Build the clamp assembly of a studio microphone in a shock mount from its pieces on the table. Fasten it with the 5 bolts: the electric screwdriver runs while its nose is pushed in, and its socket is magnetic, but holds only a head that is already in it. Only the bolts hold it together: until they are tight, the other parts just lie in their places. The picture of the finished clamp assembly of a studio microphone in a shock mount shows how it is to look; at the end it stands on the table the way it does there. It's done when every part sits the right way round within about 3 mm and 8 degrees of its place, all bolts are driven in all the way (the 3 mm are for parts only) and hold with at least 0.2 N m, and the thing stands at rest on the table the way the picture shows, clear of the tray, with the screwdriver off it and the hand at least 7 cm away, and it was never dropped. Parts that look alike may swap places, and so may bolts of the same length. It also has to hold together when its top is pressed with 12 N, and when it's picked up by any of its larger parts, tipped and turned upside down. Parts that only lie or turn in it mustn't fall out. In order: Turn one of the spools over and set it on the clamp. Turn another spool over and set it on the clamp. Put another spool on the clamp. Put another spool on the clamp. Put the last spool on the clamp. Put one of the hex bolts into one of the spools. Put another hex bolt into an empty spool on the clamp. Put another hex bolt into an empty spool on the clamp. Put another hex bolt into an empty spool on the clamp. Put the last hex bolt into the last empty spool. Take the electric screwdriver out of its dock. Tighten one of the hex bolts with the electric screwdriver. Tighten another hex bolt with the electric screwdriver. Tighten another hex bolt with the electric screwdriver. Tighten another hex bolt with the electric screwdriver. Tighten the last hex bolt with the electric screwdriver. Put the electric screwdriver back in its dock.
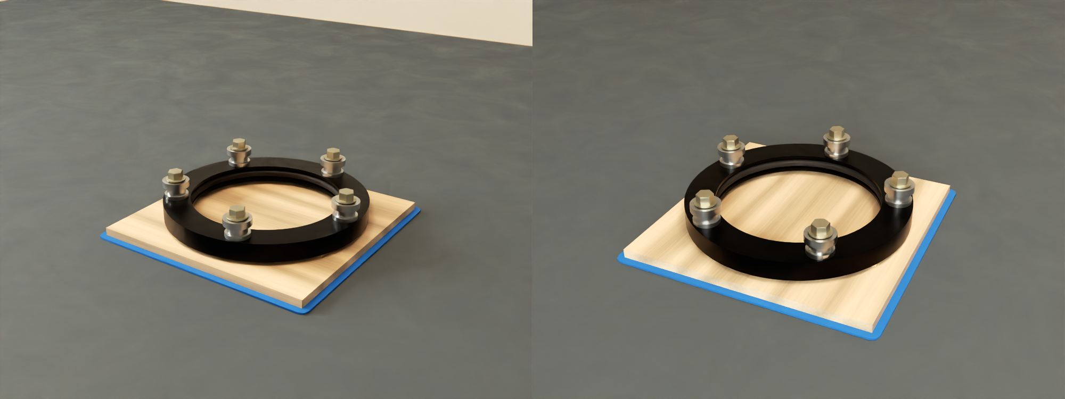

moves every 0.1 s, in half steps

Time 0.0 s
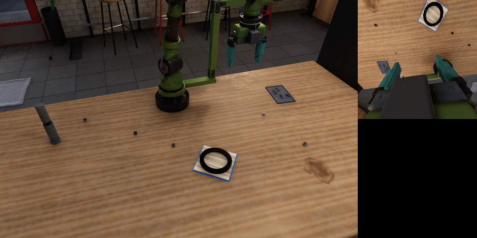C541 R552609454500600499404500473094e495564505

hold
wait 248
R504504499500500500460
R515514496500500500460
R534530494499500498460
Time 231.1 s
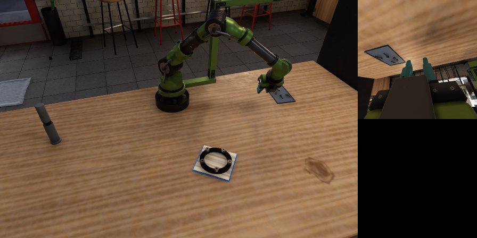C541 R594674508495582556400500492030e530584484

R529496556
R516496533
R508498514
hold
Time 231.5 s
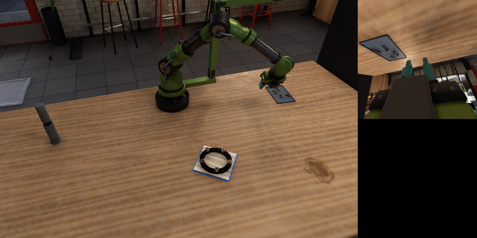C541 R597673514495581558400500491030e534587486

hold
hold
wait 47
R504500502500502500487
R515504506503508500500
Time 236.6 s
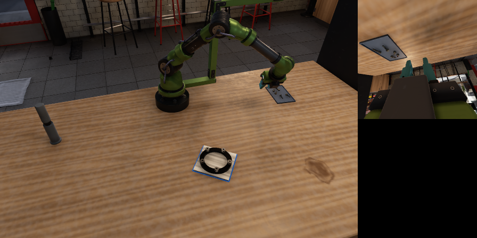C541 R598673515496581559400500492030e534587486

R528510513503516500500
R538512519503524500500
R546510523504532499500
R550510525504536499500
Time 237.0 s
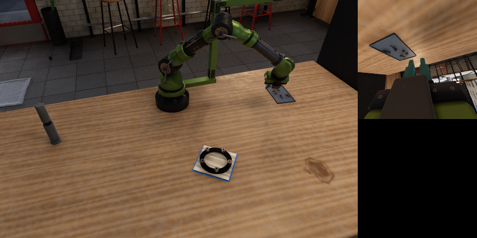C541 R607675519507579561401500512017e537589487

R551512526504538499500
R552514525506538498500
R546520523506536498500
R532532518503534498500
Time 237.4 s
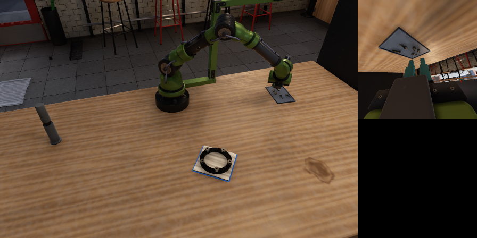C541 R617679524524576560407500538017e539590489

R516540511503528498500
R505538504502518499500
R500528497502510499500
hold
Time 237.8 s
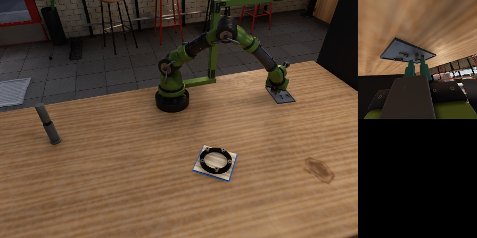C541 R618686525532575557413500549017e541592488

hold
hold
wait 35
R502504506
R505510514
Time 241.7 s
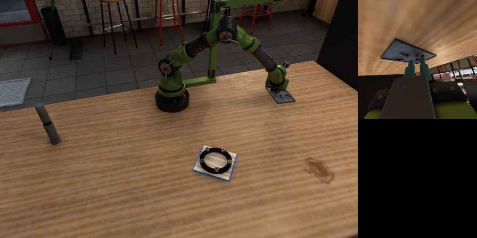C541 R618686526532575557413500549017e541593488

R508512517
R507514515498502501500
R505516509
R502520503
